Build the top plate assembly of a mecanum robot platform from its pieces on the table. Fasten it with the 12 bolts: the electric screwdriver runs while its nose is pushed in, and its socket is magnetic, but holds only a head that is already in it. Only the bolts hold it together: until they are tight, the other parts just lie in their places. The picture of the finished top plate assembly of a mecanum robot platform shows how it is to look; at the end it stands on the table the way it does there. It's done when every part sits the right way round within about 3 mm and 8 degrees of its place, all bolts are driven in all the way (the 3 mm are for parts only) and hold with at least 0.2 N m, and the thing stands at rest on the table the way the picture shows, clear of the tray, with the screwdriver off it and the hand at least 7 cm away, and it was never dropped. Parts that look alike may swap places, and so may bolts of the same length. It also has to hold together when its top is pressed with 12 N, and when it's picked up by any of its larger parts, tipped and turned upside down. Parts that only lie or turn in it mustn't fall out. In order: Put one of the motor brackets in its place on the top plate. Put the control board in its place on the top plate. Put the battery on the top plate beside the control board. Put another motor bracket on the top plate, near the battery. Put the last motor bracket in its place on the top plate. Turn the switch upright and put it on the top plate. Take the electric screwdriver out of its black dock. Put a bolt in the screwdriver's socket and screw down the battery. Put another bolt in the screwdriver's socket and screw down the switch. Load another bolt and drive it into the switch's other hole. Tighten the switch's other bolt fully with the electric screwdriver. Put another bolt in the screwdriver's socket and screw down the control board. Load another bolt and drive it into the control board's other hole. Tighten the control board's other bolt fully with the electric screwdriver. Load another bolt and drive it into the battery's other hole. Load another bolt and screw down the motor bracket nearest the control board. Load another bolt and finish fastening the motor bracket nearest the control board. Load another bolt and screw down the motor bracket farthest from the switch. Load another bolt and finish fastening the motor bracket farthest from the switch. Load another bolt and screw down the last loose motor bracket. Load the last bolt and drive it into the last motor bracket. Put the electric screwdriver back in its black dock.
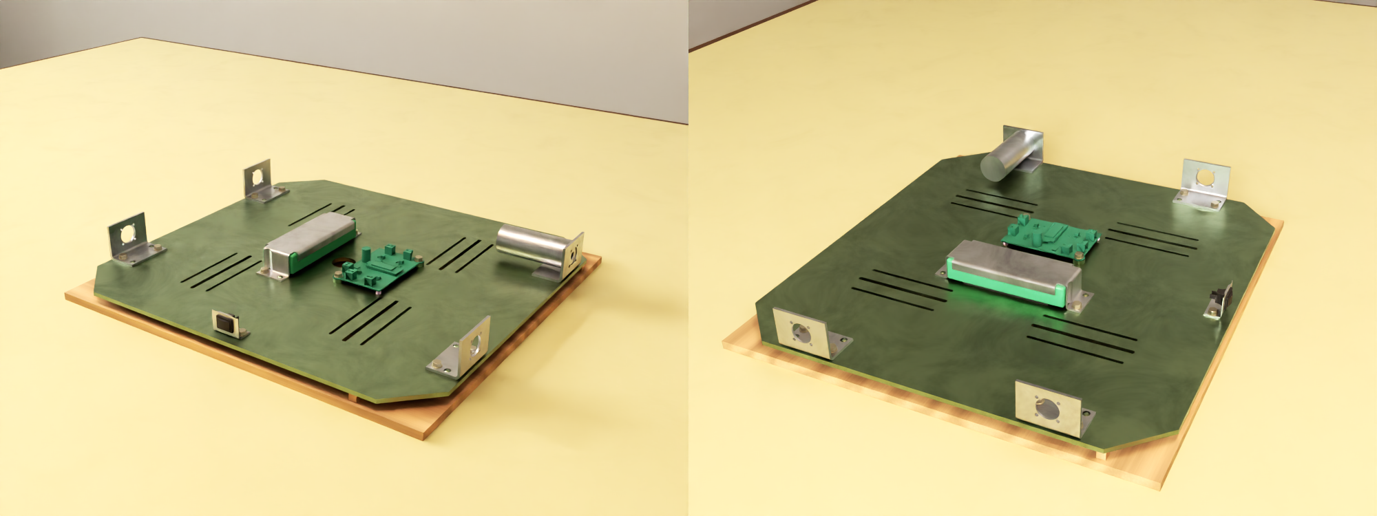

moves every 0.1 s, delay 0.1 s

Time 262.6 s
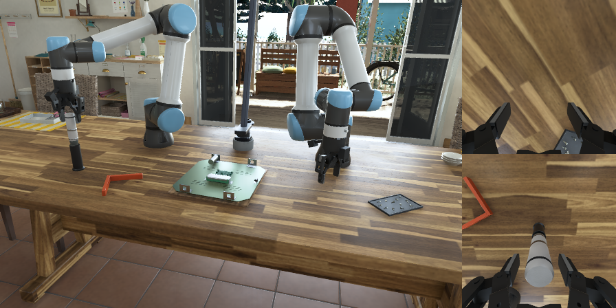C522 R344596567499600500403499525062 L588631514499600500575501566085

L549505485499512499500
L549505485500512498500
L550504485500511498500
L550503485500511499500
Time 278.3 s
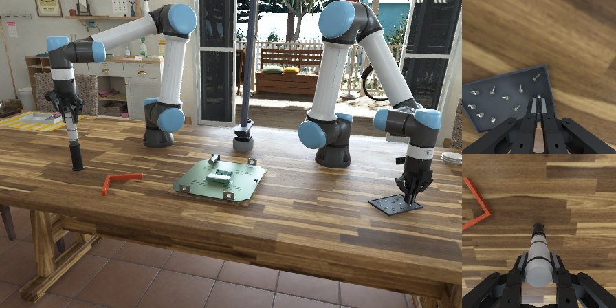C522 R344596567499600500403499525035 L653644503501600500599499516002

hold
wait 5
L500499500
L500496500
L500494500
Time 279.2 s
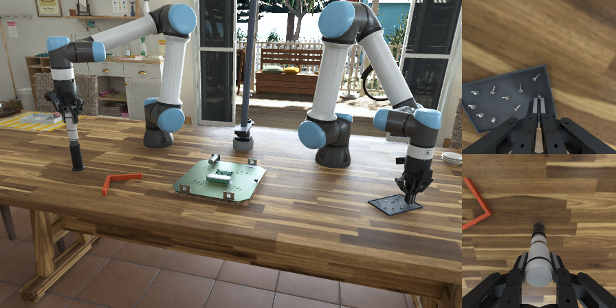C522 R344596567499600500403499525035 L653643503501600500599499516001

L500494500
hold
hold
hold
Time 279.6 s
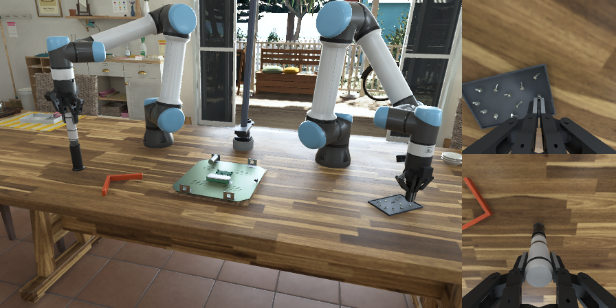C522 R344596567499600500403499525035 L653641503501600500599499516001

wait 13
R500499500 L500499500
R500491500 L498491501500500501500
R501480501 L494483502501500503500
R501469500 L482485505503498509500
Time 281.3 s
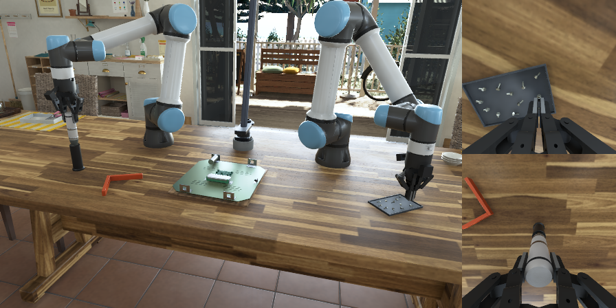C522 R344594567499600500403499525035 L653639503500600500599500516001

R500464500 L469492509506496514500
R499463500 L462496512507495517500
R500464499 L461497512508495518500
R505466498 L462497511509494518500
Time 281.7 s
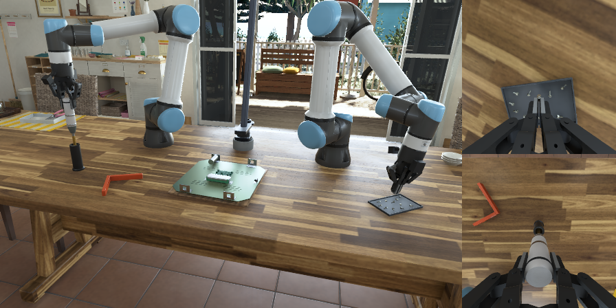C522 R344580567499600500403499525035 L639636507480598507596518522001

R512468497 L463496511509494517500
R525475495 L463496511510493517500
R539483492 L463497511510493516500
R546490491 L463498510511493516500
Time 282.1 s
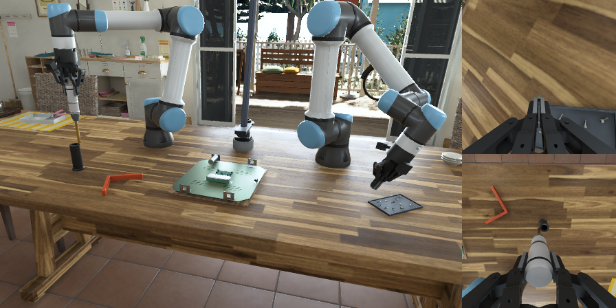C522 R352568566499600501403499526035 L624634512457589516587536535001

R548494491 L463498510511493515500
R550495491 L463497510512493515500
R548494491 L464496510513493514500
R549494491 L464497510514493513500
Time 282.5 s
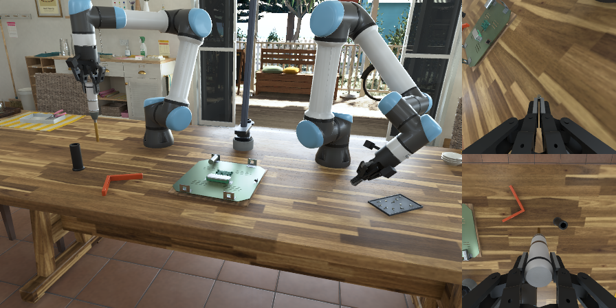C522 R373565562499600501403499525035 L608633516438575524574545549001

R550495492 L465498509514492513500
R550494491 L466497509514492512500
R550494489 L466496510514492512500
R549495489 L466496511514492511500
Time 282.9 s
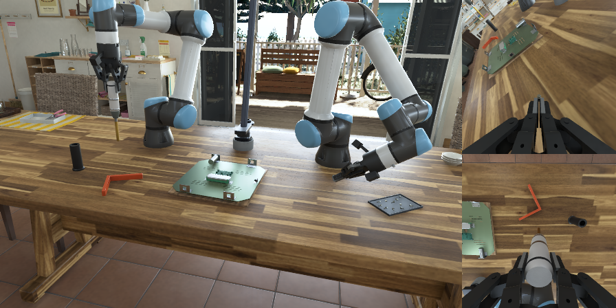C522 R394563558498600500403498526035 L593631520424557530560545566001

R550495490 L466497511515492510500
R550494491 L468497510516493509500
R551494492 L467497510516493509500
R549495492 L467497510516493509500
